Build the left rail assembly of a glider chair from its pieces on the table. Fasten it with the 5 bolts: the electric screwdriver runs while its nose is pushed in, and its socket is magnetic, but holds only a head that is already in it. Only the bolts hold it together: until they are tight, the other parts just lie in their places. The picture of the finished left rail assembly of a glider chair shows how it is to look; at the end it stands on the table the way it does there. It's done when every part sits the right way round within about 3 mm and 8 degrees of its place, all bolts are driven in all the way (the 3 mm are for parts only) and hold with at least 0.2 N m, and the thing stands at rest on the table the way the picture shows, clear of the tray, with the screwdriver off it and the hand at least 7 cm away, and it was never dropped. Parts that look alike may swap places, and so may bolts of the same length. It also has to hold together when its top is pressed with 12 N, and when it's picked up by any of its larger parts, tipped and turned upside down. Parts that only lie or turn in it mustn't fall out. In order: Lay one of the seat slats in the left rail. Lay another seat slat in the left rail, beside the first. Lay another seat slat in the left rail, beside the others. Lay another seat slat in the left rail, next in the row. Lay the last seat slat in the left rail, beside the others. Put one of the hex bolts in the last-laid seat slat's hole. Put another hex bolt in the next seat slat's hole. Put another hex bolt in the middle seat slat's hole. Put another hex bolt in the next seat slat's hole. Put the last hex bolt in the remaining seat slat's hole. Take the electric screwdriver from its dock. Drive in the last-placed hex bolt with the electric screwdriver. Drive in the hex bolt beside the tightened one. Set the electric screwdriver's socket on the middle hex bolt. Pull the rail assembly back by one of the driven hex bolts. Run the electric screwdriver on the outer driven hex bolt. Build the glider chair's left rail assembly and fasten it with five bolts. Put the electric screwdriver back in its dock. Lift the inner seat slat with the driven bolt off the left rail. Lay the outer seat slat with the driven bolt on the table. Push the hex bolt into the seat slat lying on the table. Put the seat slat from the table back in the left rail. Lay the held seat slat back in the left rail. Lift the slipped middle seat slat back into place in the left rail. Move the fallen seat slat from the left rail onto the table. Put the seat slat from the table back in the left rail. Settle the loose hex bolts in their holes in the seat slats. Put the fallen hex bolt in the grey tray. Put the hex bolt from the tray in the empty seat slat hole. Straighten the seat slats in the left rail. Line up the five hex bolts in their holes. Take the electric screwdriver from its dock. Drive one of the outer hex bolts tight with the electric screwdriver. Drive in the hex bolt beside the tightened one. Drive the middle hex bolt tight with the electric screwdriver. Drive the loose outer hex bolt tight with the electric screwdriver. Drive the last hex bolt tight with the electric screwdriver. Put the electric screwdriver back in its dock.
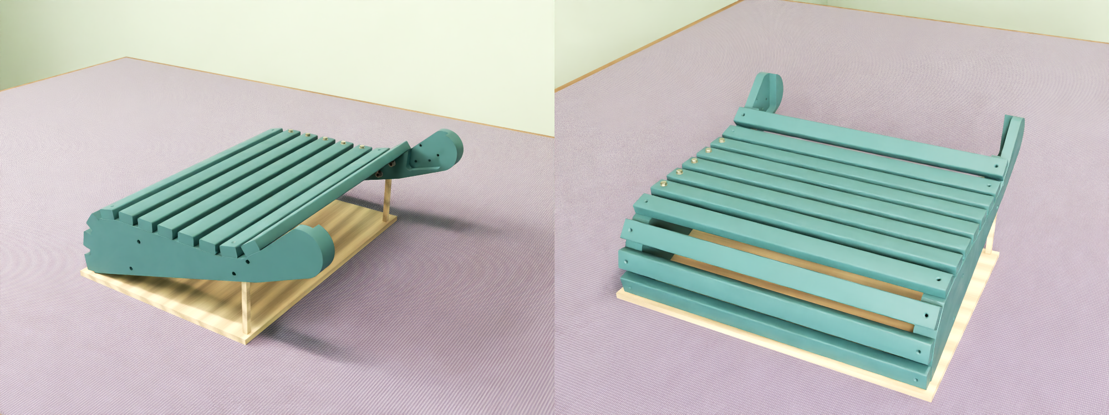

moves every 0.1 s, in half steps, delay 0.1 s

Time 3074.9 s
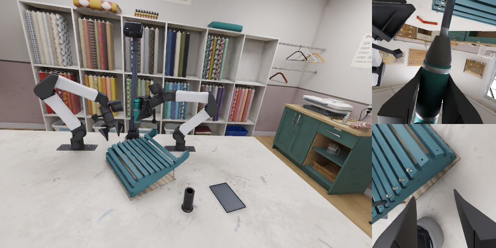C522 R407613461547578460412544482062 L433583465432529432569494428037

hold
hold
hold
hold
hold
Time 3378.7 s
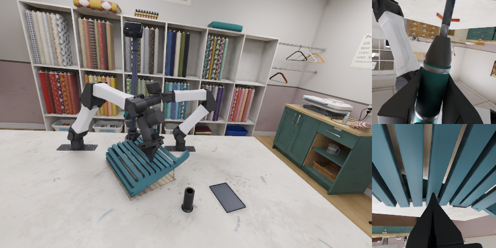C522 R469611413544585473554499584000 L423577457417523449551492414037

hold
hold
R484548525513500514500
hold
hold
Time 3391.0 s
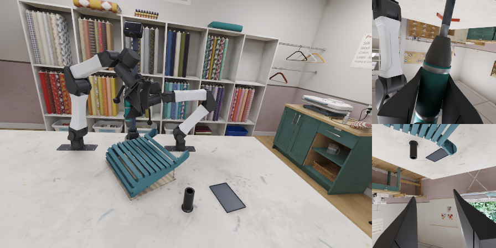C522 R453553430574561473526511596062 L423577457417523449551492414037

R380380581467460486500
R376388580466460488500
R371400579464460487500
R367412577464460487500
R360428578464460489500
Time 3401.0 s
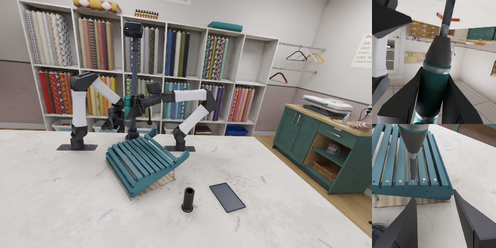C522 R412602467538543418424464446062 L423577457417523449551492414037

hold
hold
hold
hold
hold
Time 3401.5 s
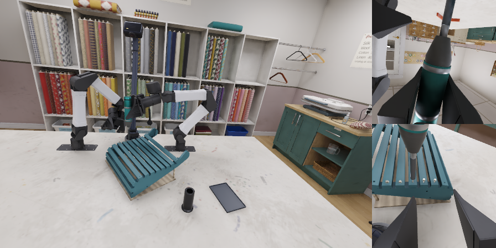C522 R412602467538543418424464446062 L423577457417523449551492414037

hold
hold
hold
hold
hold
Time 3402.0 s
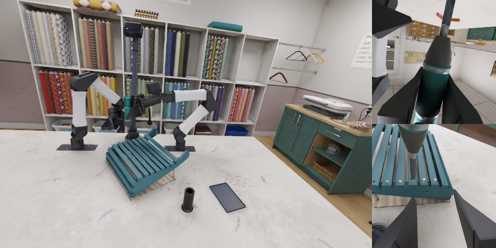C522 R412602467538543418424464446062 L423577457417523449551492414037

hold
hold
hold
hold
hold
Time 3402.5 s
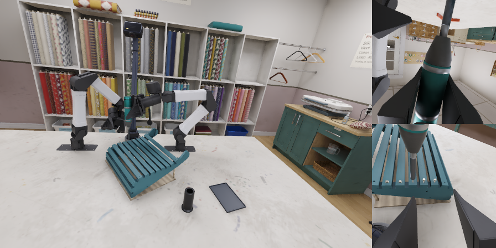C522 R412602467538543418424464446062 L423577457417523449551492414037

hold
hold
hold
hold
hold
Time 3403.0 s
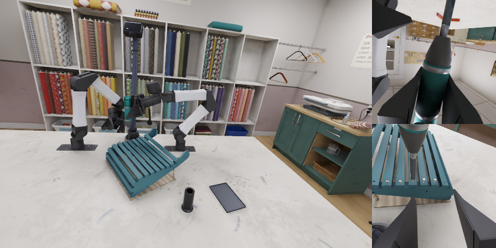C522 R412602467538543418424464446062 L423577457417522449551492414037

hold
hold
hold
hold
hold
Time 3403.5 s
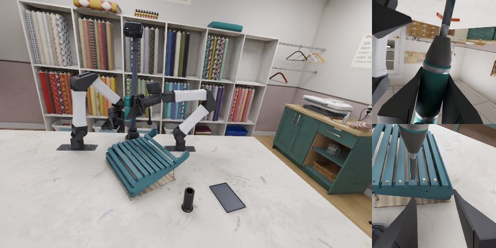C522 R412602467538543418424464446062 L423577457417522449551492414037

hold
L487414496491498531500
L484416497491496531500
L484418497
L484420497492494529500
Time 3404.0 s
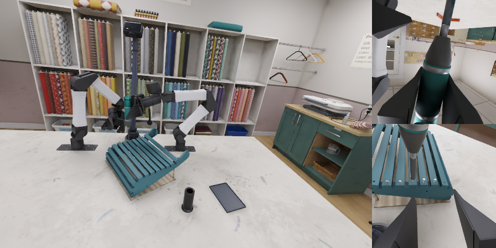C522 R412602467538543418424464446062 L423577458417523449551492414037

hold
hold
hold
hold
hold
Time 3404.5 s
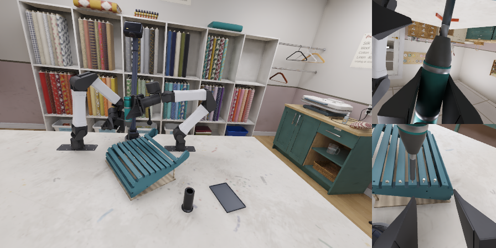C522 R412602467538543418424464446062 L423577458418523448552491415037

hold
hold
hold
hold
hold
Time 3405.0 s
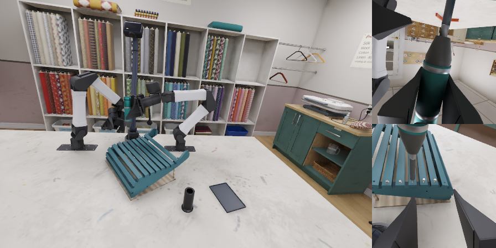C522 R412602467538543418424464446062 L423577458418523448552491415037

hold
hold
hold
hold
hold
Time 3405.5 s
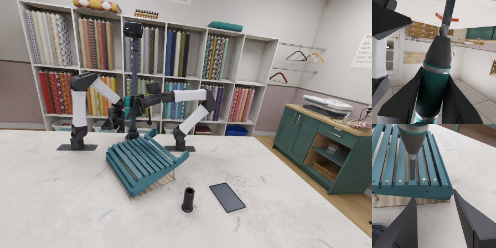C522 R412602467538543418424463446062 L423577458418523448552491415037

hold
hold
hold
hold
hold
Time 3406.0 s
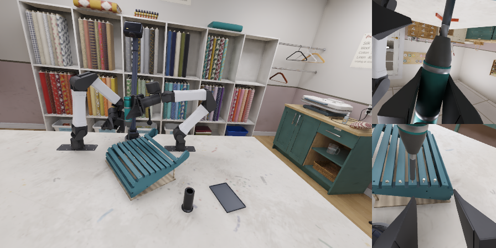C522 R412602467538543418424463446062 L423577458418523448552491415037

hold
hold
hold
hold
hold
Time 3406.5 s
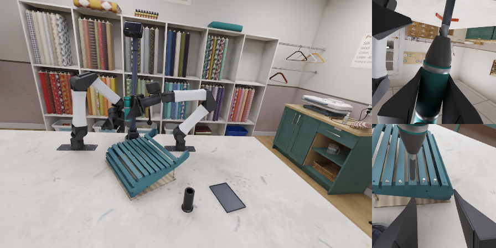C522 R412602467538543418424463446062 L423577458418523448552491415037

hold
hold
hold
hold
hold
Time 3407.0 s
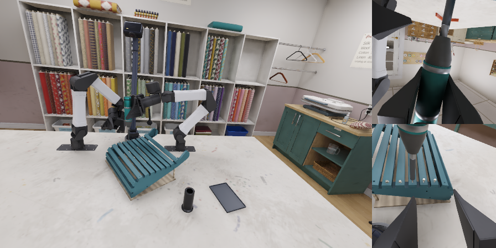C522 R412602467538543418424463446062 L423577458418523448552491415037

hold
hold
hold
hold
hold
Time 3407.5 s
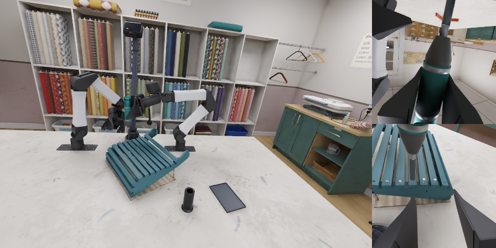C522 R412602467538543418424463446062 L423577458418523448552491415037

hold
hold
hold
hold
hold
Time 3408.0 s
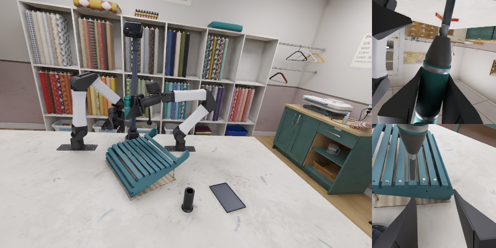C522 R412602467538543418424463446062 L423577458418523448552491415037

hold
hold
hold
hold
hold
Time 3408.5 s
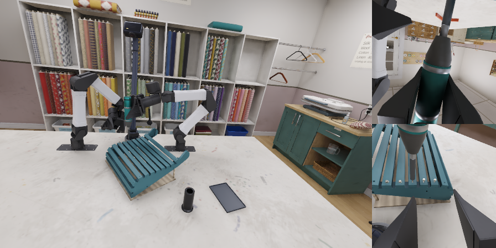C522 R412602467538543418424463446062 L423577458418523448552491415037

hold
hold
hold
hold
hold
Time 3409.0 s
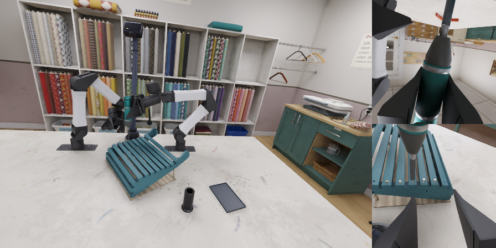C522 R412602467538543418424463446062 L423577458418523448552491415037

hold
hold
hold
hold
hold
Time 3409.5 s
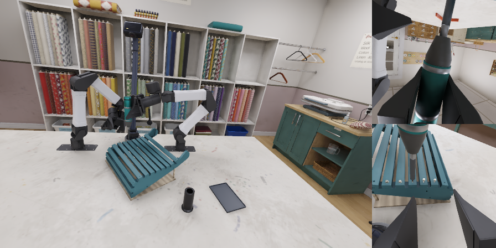C522 R412602467538543418424463446062 L423577458418523448552491415037

hold
hold
hold
hold
hold
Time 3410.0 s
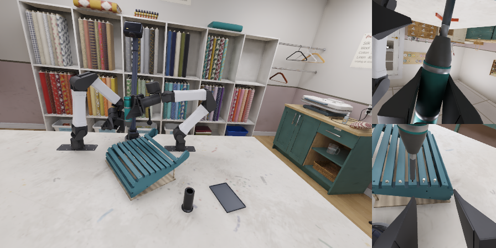C522 R412602467538543418424463446062 L423577458418523448552491415037

hold
hold
hold
hold
hold
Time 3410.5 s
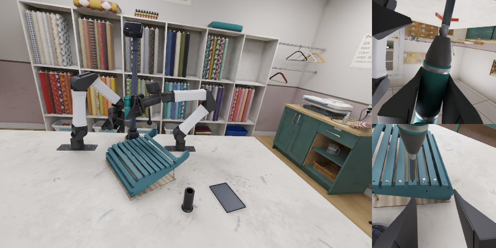C522 R412602467538543418424463446062 L423577458418523448552491415037

hold
hold
hold
L483420495
L481422494493498529500
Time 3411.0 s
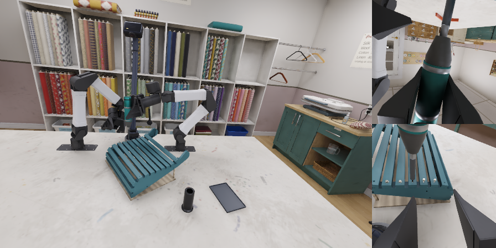C522 R412602467538543418424463446062 L423577458418523448552491415037

L481424494
L481426494
L481430494494498527500
L483434495495498526500
L483438495495498524500
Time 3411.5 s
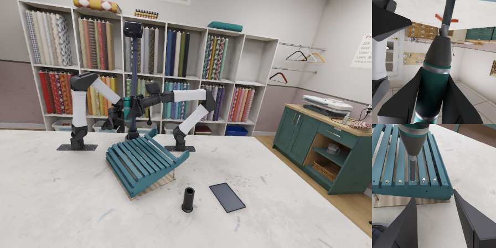C522 R412602467538543418424463446062 L423578458418524448552491415037

L483442495496498522500
L483446495496498522500
L483448495496498520500
hold
hold
